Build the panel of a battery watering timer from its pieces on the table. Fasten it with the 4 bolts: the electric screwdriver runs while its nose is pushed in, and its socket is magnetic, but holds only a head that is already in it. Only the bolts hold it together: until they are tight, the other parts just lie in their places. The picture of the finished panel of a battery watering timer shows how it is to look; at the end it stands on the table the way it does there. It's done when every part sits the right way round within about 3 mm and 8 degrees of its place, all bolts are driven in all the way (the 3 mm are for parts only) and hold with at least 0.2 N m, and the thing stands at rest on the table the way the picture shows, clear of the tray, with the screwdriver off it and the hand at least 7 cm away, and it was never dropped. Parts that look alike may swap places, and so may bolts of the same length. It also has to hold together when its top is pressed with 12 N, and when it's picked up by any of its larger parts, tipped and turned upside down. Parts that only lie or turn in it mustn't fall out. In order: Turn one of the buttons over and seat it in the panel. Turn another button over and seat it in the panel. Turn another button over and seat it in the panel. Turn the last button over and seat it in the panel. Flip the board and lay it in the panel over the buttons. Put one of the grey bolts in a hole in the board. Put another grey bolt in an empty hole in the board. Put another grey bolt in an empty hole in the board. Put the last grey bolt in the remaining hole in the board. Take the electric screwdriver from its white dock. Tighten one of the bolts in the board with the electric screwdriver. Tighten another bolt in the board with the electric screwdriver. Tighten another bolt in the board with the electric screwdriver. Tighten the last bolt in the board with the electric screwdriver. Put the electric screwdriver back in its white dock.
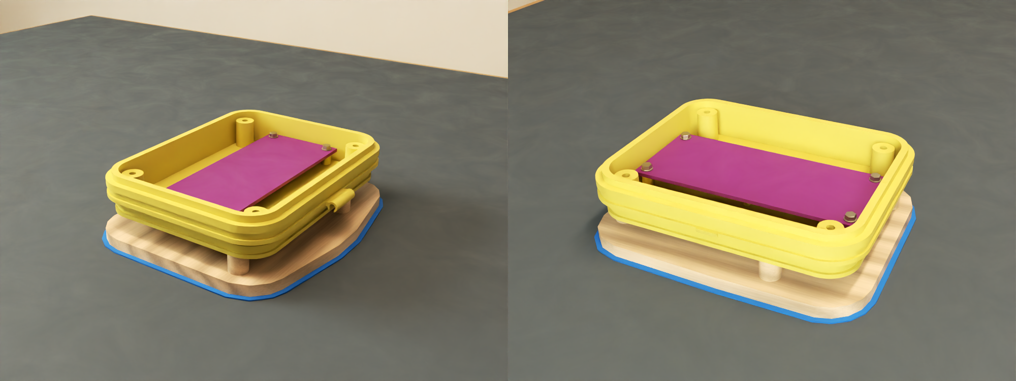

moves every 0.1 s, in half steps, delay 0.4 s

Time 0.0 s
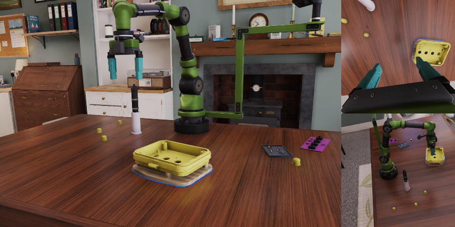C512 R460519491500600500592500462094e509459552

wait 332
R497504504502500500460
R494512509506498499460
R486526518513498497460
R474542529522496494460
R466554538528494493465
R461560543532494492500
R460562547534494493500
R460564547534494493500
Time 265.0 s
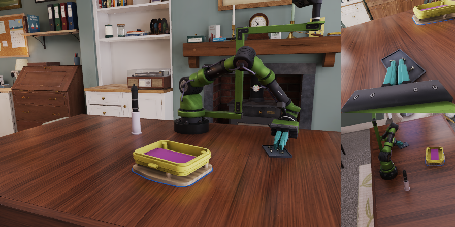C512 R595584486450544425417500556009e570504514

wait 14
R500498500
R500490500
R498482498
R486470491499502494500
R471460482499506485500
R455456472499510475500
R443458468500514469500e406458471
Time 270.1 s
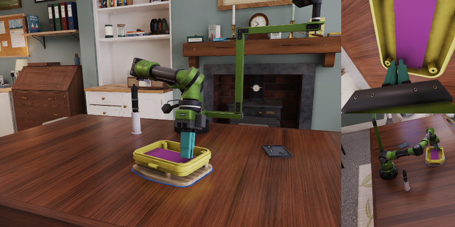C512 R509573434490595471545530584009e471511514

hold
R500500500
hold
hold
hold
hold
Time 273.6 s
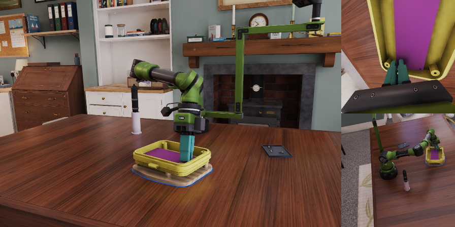C512 R509575434491595472545529584009e471513514

R498504500519500469500
R498504500513500476500
R498502500506500489500
hold
hold
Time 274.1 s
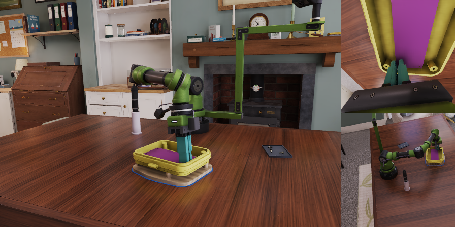C512 R509575434512598485549508587009e470519513

hold
R500500500500500500507
hold
hold
hold
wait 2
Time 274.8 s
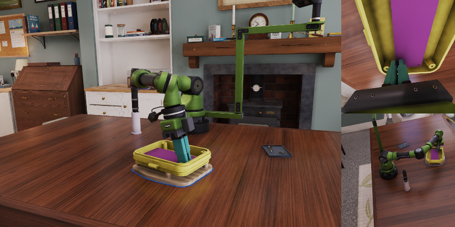C512 R509575434520597489550500587009e470520513

hold
hold
hold
hold
hold
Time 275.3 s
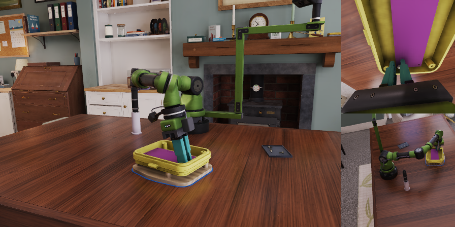C512 R509575434520597489550500587016e470520513

hold
hold
hold
hold
hold
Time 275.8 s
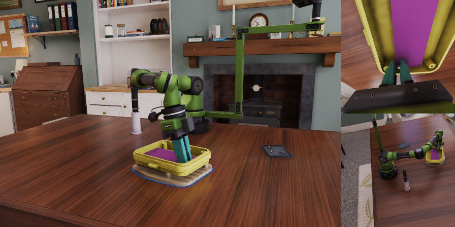C512 R509575434520597489550500587016e470520513

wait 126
R498490500
R498478502500500500505
R510472510501500504500
R530472522504500509500e509478498
R555478532505500513500
R576486538509498516500
R587494542511498518500
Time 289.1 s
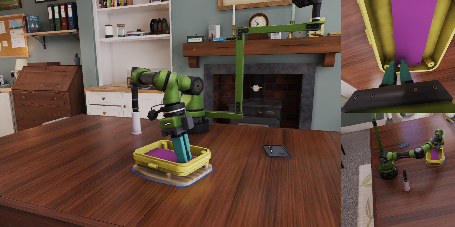C512 R509572434519598489550500587017e470517513

R591496545510498520500e553474470
R592498547510498520500
R592498549511498518500
R590498547511498518500
R591498545510498520500e584486468
